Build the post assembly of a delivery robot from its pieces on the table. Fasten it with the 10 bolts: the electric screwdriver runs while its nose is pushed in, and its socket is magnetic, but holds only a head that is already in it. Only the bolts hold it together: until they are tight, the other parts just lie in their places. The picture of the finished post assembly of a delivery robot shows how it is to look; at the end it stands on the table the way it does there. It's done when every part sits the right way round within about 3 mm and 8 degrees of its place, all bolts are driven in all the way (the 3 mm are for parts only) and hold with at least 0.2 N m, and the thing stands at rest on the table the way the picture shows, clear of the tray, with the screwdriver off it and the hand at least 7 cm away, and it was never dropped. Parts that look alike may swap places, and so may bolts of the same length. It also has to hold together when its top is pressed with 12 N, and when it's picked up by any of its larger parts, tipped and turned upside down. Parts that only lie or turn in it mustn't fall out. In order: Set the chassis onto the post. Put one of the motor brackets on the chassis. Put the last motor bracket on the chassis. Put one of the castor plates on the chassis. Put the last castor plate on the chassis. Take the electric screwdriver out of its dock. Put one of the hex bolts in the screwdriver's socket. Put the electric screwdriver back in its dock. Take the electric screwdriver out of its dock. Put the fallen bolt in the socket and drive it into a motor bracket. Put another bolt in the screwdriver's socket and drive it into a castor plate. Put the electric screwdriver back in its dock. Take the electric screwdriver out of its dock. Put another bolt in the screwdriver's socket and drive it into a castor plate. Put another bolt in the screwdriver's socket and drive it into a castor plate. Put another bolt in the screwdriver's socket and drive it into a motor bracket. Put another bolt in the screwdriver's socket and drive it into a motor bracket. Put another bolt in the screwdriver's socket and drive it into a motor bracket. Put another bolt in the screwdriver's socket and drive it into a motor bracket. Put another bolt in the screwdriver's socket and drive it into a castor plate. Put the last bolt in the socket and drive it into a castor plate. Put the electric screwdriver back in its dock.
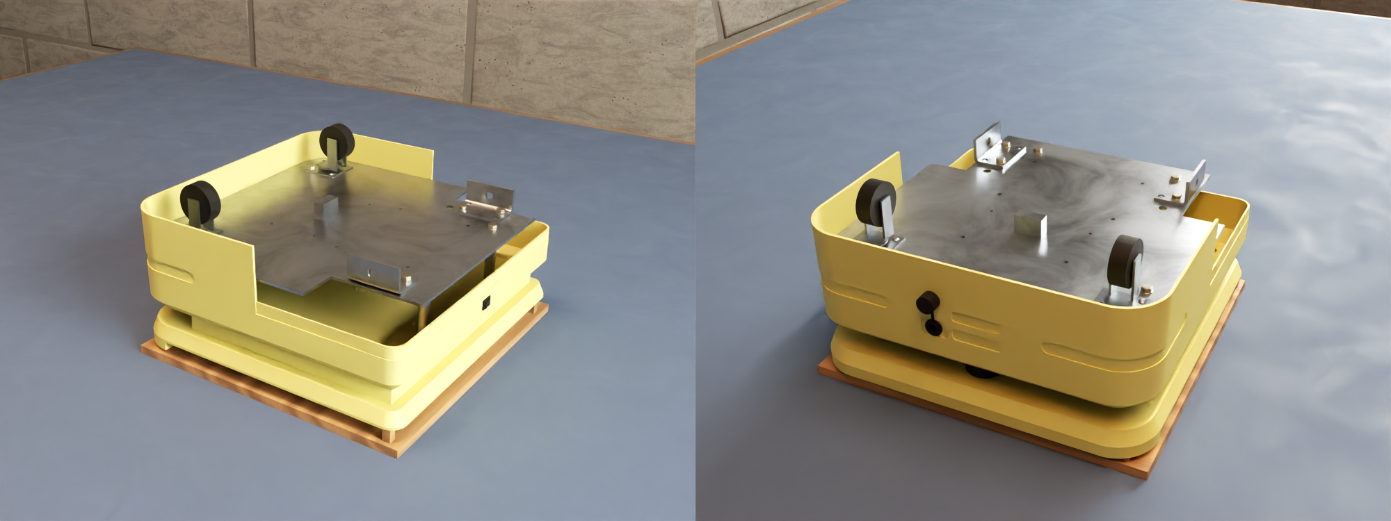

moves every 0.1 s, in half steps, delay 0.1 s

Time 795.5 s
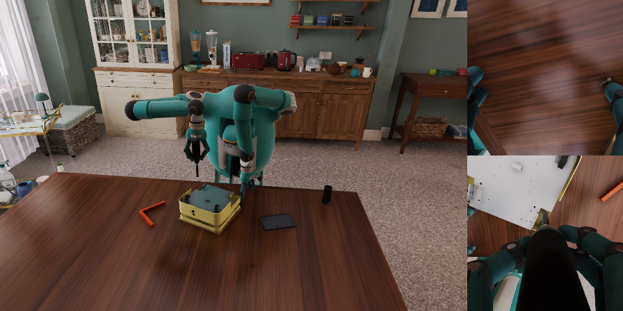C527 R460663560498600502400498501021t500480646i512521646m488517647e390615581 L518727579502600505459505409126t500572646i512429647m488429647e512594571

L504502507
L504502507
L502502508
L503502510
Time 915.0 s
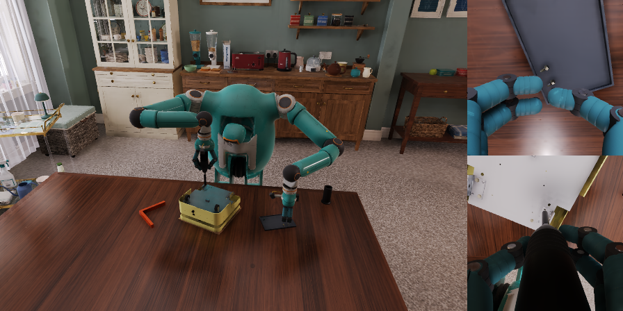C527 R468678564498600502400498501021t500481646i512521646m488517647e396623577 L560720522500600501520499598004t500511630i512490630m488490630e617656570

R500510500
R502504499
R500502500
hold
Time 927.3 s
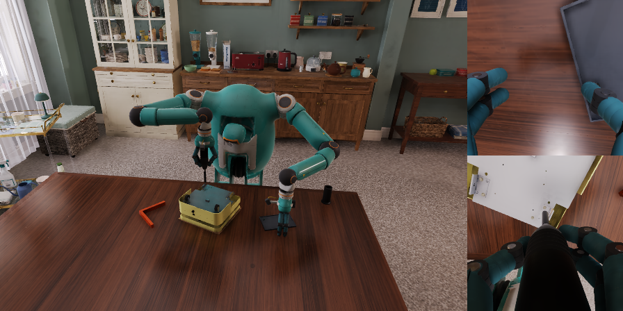C527 R468673564498600501400498502021t500481646i512521646m488517647e396621577 L554723509497599485520515597076t500547646i512454646m488454646e612658567

L502514504t500501500
L504510503t500501500
L505504506
L507502510
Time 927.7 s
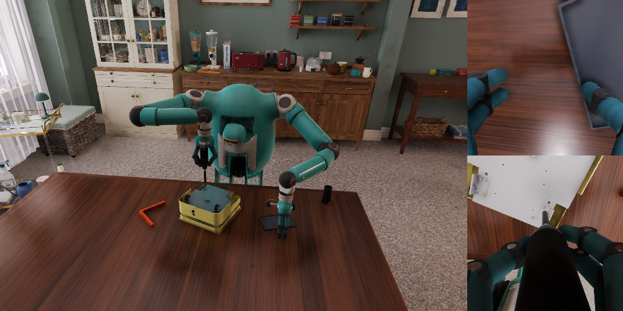C527 R468673564498600501400498501021t500481646i512521646m488517647e396621577 L554725509497599485520515597076t500547645i512454646m488454646e612660567

L508500512
L508500512
L510500511
L510500511
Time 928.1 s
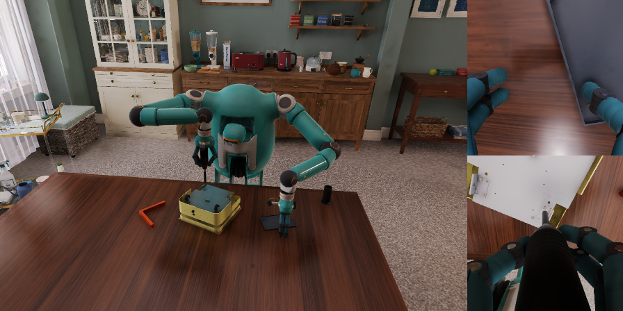C527 R468673564498600501400498502021t500481646i512521646m488517647e396621577 L556725512497599485520515597076t500547645i512454646m488454646e614660569

L508500512
L507496510
L505478506
L505460506502500499500
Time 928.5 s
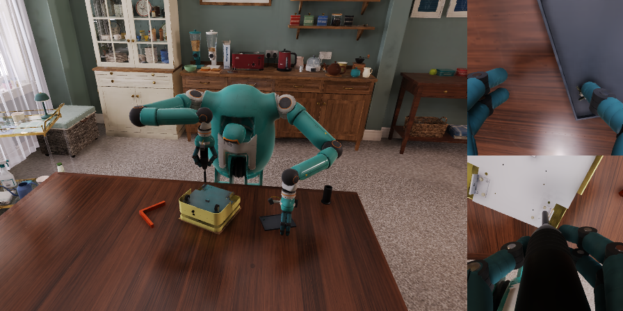C527 R468673564498600501400498502021t500481646i512521646m488517647e396621577 L558723514497599485520515597076t500547645i512454646m488454646e617658571

L507460519506500499500
L508470534513500498500
L511478544516500496500
L510482546516500496500
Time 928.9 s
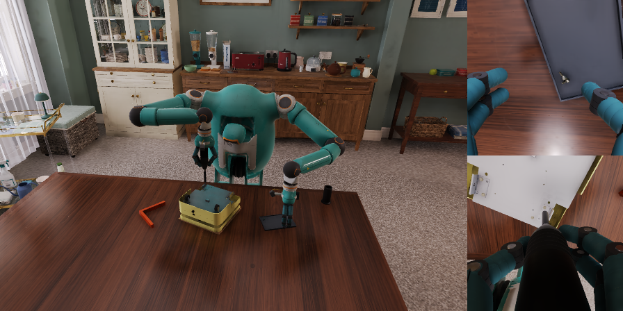C527 R468673564498600501400498502021t500481646i512521646m488517647e396621577 L560716521499600493520508598076t500547645i512454646m488454646e620655571

L510488537514500497500
L508492525511500499500
L505496513
hold
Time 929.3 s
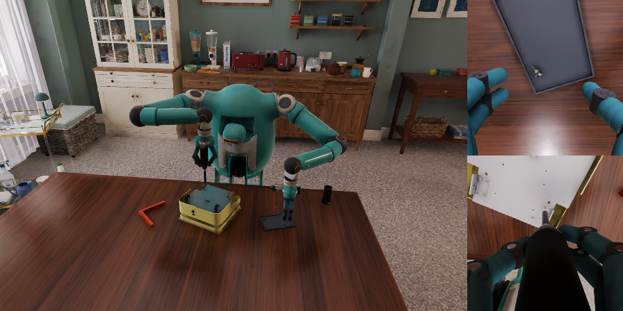C527 R468673564498600501400498502021t500481646i512521646m488517647e396621577 L562714527500600500520500598076t500547645i512454646m488454646e622653572

hold
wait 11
Lt500497499i500504498m500504498
L497502499500508500500t500492493i500512487m500512487
L492504497502520499500t500489487i500513484m500513484
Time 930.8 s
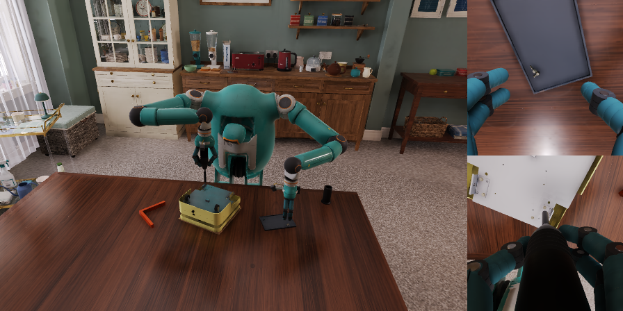C527 R468673564498600501400498502021t500481646i512521646m488517647e396621577 L562714527500600500521500598071t500545645i512457645m488457645e621653572

L488508495502538499500t500489486i500511488m500511488
L486512494501552502500t500491491i500510495m500510495
L488514495501558502500t500494496i500510499m500510499
L494514492501560502500t500496499i500512500m500512500e495490489
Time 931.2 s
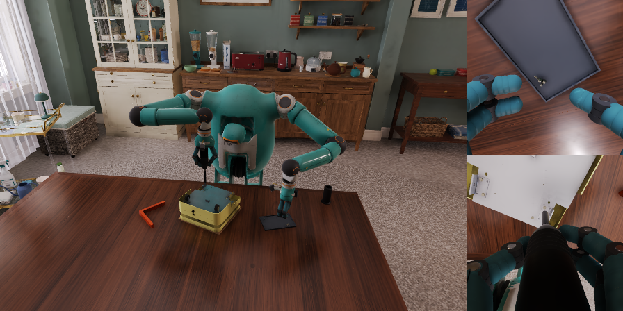C527 R468673564498600501400498502021t500481646i512521646m488517647e396621577 L559716526500600501550499586041t500531630i512473631m488473631e619654570

L499512489500562500500t500495500i500512500m500512500
L503510489500562500500t500494500i500512500m500512500
L509510486498560501500t500489500i500506500m500506500
L514510484498558501500t500488500i500504500m500504500
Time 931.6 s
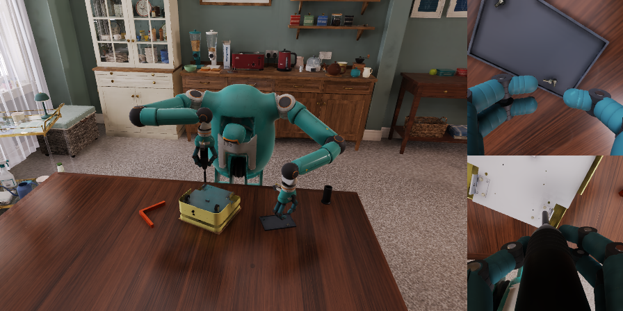C527 R468673564498600501400498502021t500481646i512521646m488517647e396621576 L559719524500600502584499554021t500525630i512487631m488487631e618652568

L513506486497546499500t500489500
L511504490497530499500t500502499i500503499m500503499
L506502495500516500500t500502498i500503498m500503498
Lt500501498
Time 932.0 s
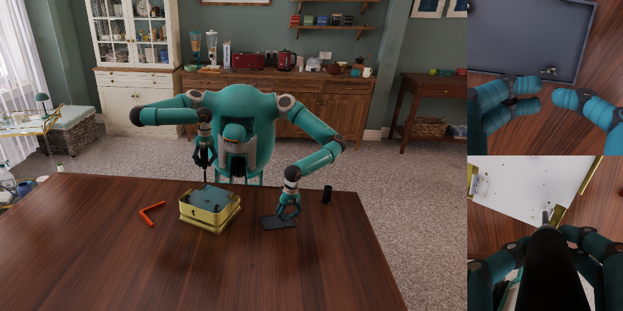C527 R468673564498600501400498502021t500481646i512521646m488517647e396621577 L562720521500600500596500527010t500516629i512490631m488490631e619650568

hold
Lt500499500i500501500m500501500
hold
hold
Lt500499500
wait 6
L497498499498500501500t500501502i500498502m500498502
L489494497498500505500t500510510i500487509m500487509
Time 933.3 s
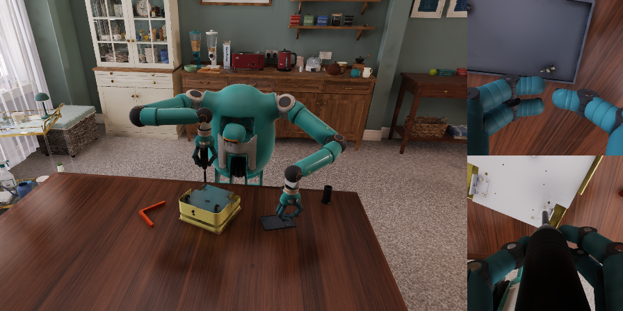C527 R468673564498600501400498502021t500481646i512521646m488517647e396621577 L562720521500600501597500526006t500515628i512492629m488492629e618650568

L478490493497500511500t500523515i500470515m500470515
Ri500471486 L466486491495500516500t500528514i500466514m500466514
L463490490496500518500t500520507
L471506492497500515500t500510502i500488502m500488502
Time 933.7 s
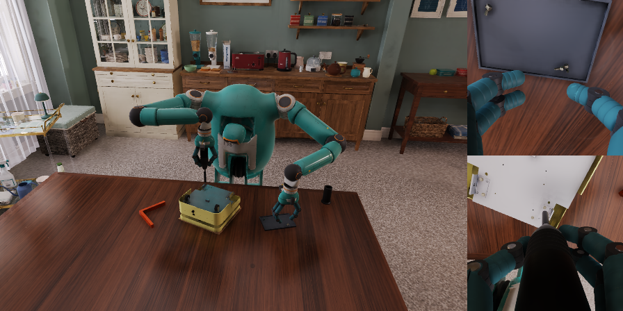C527 R468673564498600501400498502021t500481646i512521646m488517647e396621577 L557718519493600498596508526053t500536643i512466645m488466644e618651568

L484522495497500508500
L494528496t500502500
L497526499
L498518501t500501500
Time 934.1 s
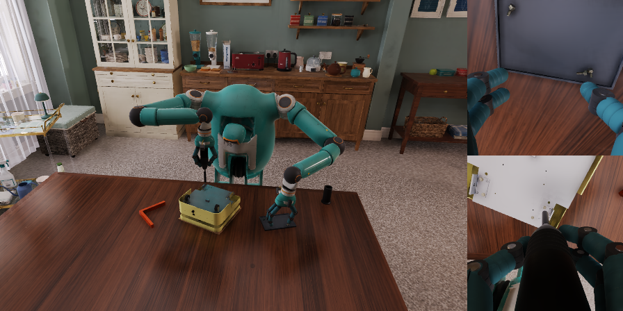C527 R468673564498600501400498502021t500481646i512521646m488517647e396621577 L553722518486599496596515526074t500546645i512454647m488454647e617654569

L501512502
L499508503
L497506504
L495506507501500502500
